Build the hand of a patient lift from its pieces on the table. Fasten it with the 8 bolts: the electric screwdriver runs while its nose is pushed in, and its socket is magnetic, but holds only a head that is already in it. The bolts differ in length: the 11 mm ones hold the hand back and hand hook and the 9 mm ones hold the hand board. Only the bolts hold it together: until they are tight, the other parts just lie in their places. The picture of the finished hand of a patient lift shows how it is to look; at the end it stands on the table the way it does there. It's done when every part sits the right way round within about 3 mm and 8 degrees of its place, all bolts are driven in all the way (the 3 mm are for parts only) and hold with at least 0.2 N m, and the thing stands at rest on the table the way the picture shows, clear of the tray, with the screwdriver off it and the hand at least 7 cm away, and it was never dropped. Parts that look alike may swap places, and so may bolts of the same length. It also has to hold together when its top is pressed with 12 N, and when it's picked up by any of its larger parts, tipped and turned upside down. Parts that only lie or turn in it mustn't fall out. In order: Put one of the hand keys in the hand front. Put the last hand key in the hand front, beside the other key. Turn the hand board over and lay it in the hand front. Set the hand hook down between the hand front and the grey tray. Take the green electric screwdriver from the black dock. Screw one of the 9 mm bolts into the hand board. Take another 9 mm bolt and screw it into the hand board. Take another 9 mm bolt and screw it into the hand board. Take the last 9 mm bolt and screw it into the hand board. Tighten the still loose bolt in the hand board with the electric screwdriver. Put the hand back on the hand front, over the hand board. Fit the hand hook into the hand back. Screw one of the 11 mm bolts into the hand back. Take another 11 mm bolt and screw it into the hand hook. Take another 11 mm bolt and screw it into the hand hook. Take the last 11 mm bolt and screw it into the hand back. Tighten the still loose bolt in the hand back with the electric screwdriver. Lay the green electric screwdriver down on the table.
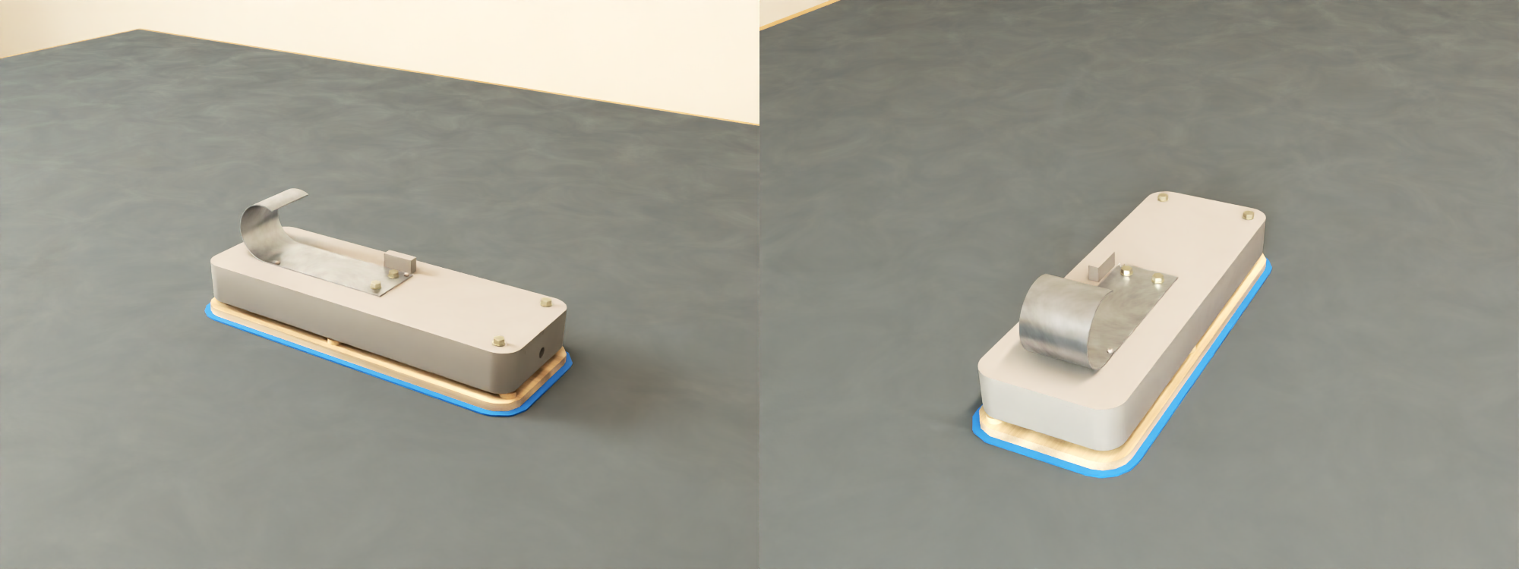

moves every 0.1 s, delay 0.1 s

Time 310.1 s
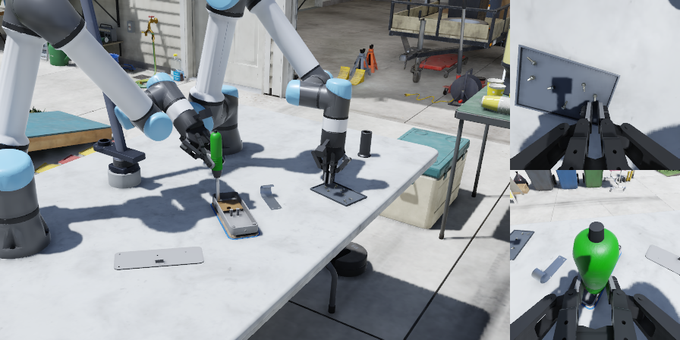C523 R478650614559560447433500426032 L563679653499600499415500552008

R500503500 L500501499512500492500
R500503500 L499502499509500494500
R500504500 L499503499507500496500
R500504500 L500504500
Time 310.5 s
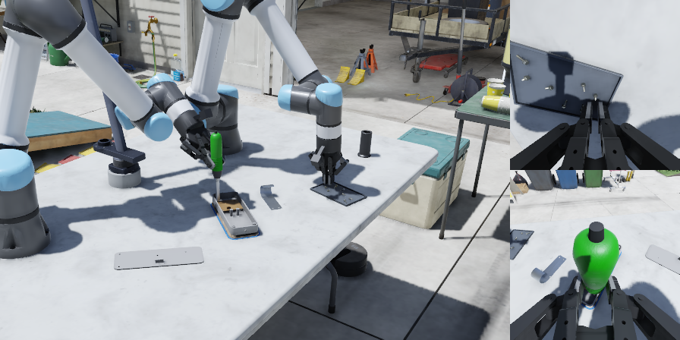C523 R478651615559560447433500426032 L562679653508599514415500552008

L500504500502501499500
R500503500 L500504500
L500503500
L500502500
